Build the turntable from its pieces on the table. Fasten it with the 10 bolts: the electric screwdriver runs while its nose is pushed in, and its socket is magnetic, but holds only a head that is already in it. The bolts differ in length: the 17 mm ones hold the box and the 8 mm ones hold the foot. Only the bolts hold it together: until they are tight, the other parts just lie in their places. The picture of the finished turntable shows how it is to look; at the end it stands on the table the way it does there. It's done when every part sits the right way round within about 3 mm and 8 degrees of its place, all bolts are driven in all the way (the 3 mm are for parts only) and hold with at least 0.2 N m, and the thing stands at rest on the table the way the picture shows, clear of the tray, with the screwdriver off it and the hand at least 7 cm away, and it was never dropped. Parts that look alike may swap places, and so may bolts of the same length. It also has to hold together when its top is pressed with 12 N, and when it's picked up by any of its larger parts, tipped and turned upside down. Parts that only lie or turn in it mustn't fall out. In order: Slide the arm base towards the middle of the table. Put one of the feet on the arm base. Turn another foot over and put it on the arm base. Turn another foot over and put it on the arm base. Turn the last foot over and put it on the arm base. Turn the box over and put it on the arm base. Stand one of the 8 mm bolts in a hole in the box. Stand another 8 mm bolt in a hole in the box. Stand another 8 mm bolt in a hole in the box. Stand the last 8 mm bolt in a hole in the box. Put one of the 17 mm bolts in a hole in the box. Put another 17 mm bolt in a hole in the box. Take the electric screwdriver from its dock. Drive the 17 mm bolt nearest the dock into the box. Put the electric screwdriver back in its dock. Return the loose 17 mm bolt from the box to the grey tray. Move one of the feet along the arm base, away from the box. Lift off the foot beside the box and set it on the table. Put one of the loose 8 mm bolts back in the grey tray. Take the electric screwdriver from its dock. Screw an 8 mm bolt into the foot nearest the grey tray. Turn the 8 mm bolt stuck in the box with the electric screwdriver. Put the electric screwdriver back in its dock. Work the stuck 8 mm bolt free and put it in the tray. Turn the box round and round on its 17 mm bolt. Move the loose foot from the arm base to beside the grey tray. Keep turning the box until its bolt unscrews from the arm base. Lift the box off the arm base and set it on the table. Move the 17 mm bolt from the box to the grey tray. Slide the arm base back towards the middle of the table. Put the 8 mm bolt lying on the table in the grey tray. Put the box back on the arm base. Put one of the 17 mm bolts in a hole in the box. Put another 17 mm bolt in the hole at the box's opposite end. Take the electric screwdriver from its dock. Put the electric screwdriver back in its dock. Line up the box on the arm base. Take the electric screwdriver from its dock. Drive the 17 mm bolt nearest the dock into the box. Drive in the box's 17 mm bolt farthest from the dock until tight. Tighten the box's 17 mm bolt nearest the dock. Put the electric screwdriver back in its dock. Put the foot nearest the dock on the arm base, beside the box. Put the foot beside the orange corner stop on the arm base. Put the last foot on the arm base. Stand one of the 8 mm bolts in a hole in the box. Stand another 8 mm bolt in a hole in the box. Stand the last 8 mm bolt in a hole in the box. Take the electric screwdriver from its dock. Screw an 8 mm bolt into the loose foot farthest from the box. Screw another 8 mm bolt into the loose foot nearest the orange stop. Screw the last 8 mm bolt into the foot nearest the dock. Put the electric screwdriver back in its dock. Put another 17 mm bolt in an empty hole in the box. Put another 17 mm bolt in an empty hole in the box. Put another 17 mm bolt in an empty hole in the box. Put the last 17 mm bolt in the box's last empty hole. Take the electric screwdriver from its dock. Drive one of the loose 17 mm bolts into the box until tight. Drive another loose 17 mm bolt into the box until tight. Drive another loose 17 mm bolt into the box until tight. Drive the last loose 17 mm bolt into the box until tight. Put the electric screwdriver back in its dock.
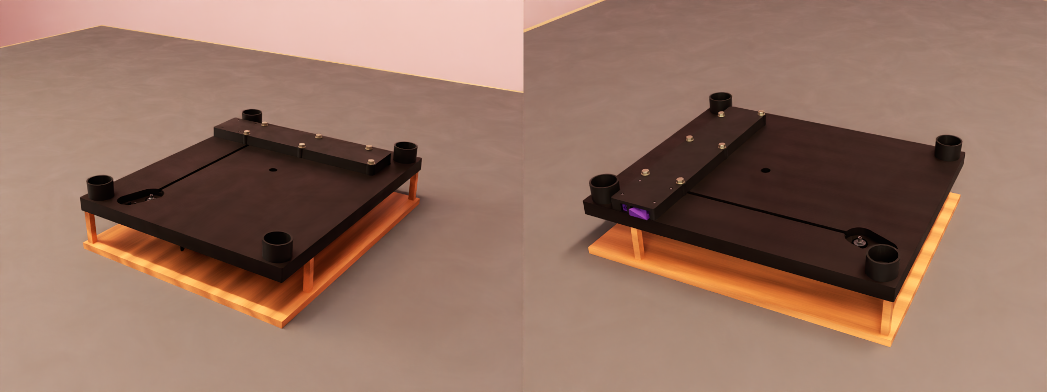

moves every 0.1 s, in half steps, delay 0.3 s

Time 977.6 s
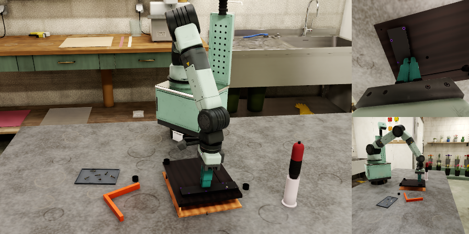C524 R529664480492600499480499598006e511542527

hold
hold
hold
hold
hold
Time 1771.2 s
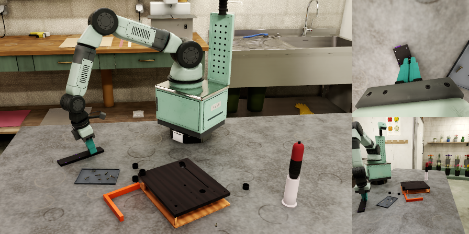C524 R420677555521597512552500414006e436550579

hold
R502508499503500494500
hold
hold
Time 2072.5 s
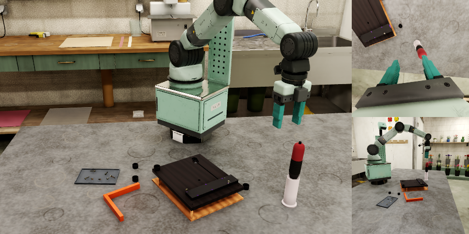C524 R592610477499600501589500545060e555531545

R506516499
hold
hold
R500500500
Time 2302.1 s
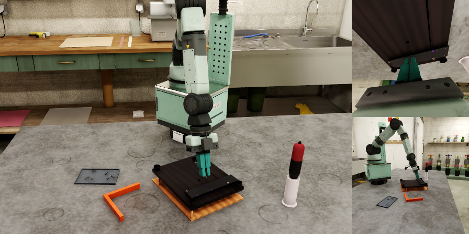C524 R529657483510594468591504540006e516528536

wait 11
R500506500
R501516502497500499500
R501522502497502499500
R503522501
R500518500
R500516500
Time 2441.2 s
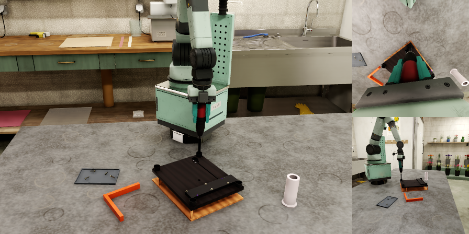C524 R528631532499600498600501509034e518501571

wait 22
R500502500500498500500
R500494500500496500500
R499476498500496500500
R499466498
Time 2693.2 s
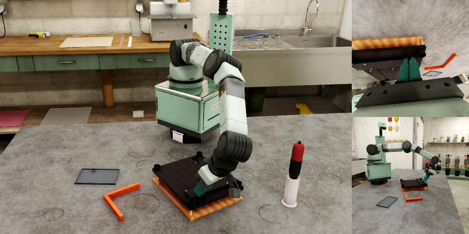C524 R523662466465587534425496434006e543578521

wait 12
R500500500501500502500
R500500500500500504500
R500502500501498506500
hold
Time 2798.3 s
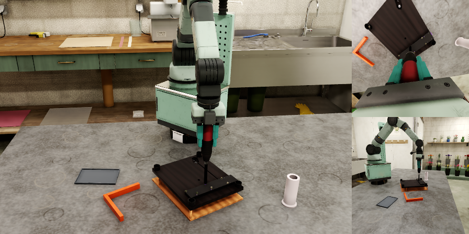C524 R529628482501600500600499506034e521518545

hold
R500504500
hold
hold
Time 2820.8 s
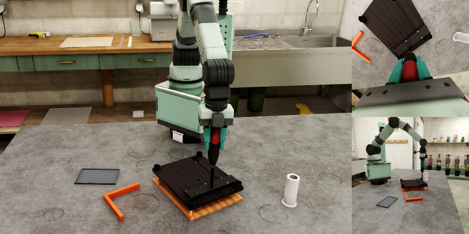C524 R534627475499600500600501506034e520522541

R501502502
R501500502
hold
hold
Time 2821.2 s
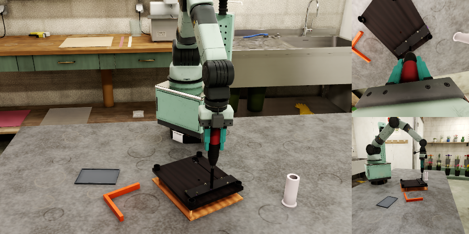C524 R534627475499600499600501506034e520522541

hold
hold
hold
hold
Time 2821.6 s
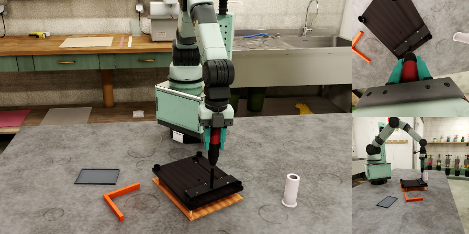C524 R534627475499600499600501506034e520522541

hold
hold
hold
hold
hold
hold
R500500500
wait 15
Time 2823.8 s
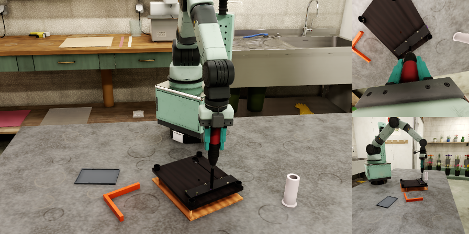C524 R534627475499600499600501507034e520522541

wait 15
R500502500
R499504498503500501500
hold
hold
R500504500
R500506500
hold
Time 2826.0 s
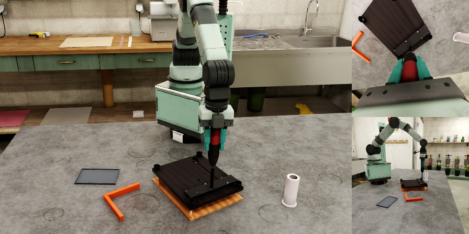C524 R534627474499600500600501507034e520523540

hold
hold
hold
hold
R500506500
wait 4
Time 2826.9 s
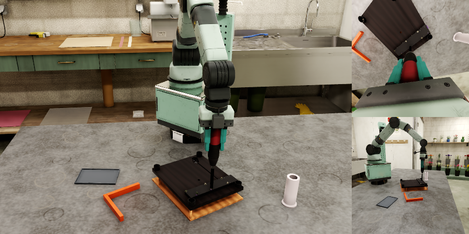C524 R534628474499600500600501507034e520523540

hold
hold
R498506501
hold
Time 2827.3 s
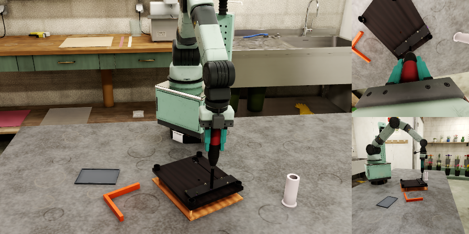C524 R534628474499600500600501507034e520523540

hold
hold
hold
hold
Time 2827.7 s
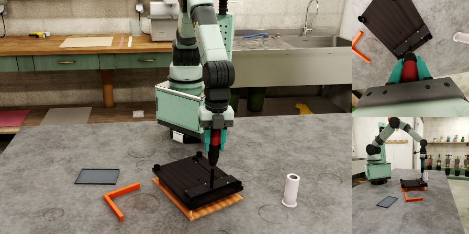C524 R534628474499600500600501507034e520523540

R500506500
hold
hold
hold
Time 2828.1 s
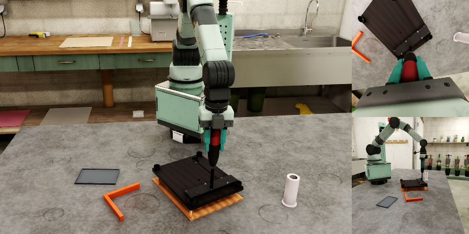C524 R534628474499600500600501507034e520523540

hold
hold
hold
R498506501
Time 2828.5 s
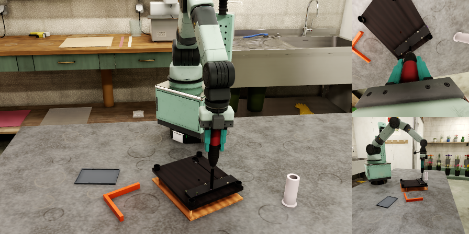C524 R534628474499600500600501507034e520523540

hold
hold
hold
R500506500
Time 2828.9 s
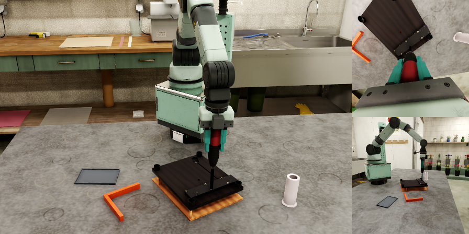C524 R534628474499600500600501507034e520523540

hold
hold
hold
hold
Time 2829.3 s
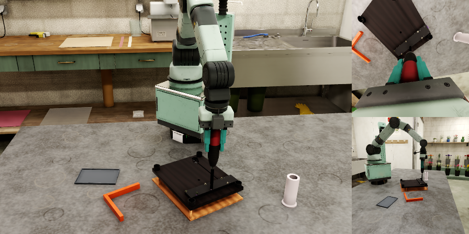C524 R534628474499600500600501507034e520523540

hold
hold
R498506501
hold
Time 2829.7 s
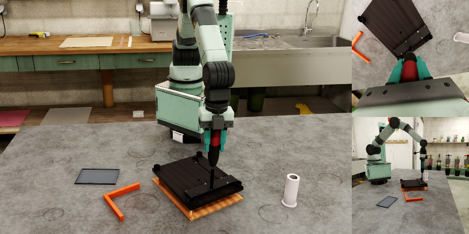C524 R534628474499600500600501507034e520523540

hold
R500506500
hold
hold
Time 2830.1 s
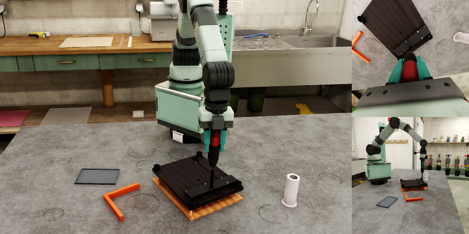C524 R534628474499600500600501507034e520523540

hold
hold
hold
hold
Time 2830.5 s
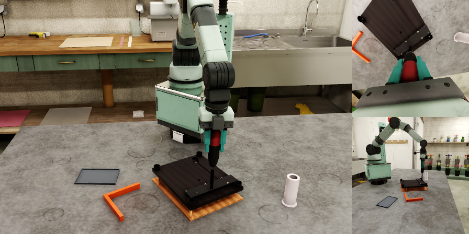C524 R534629474499600501600501507034e520523540

hold
R498506501
hold
hold
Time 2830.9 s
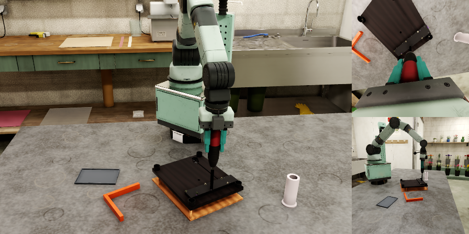C524 R534629474499600501600501507034e520523540

R500506500
hold
hold
hold
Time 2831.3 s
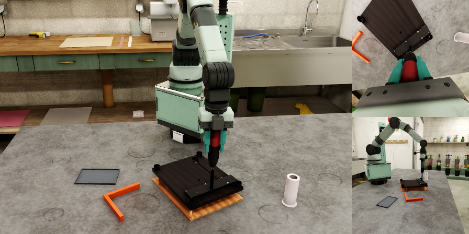C524 R534629474499600500600501507034e520523540

hold
hold
hold
hold
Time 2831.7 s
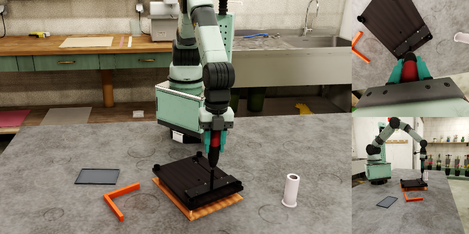C524 R534629474499600501600501507034e520524540

hold
hold
hold
hold
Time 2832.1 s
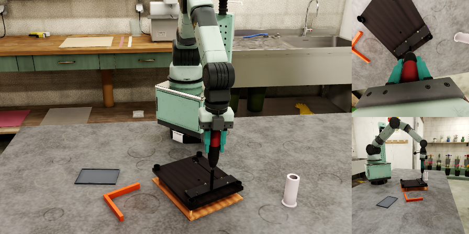C524 R534629474499600501600501507034e520524540

hold
hold
R498506501
hold
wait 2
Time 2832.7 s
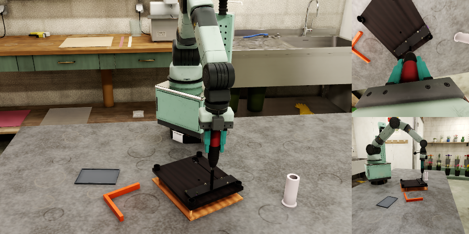C524 R534629474499600500600501507034e520524540

hold
hold
hold
hold
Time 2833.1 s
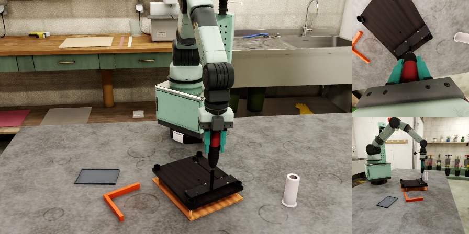C524 R534629474499600500600501507034e520524540

hold
hold
hold
hold
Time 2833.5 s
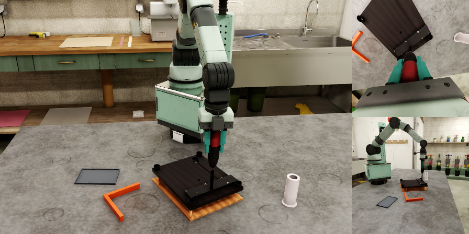C524 R534629474499600500600501507034e520524540

hold
hold
hold
hold
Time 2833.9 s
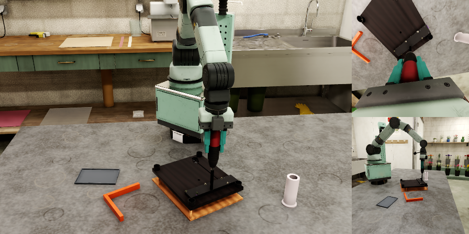C524 R534629474499600500600501507034e520524540

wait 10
R500506500
R502506499500498500500
R502500499500496500500
R502484499500496500500
R502476499
R501478497
R499490498
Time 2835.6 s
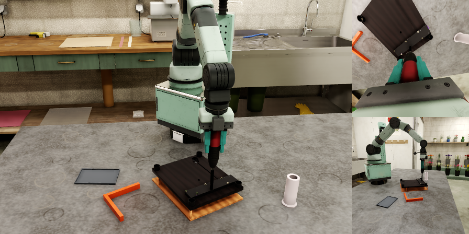C524 R534629474499600501600501508034e520523540

hold
hold
hold
hold
